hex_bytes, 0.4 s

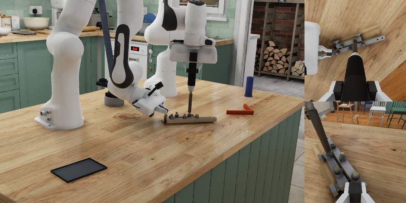R 72 477 1576, 88 33 -35, -37 1 -93, 0. L 183 298 1602, 0 100 0, 99 0 -10, 33. Camera 1295, 1 27 96, 100 -3 0

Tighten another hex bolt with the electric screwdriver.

800800800800800800FFF8047FD7F0800800800FE9
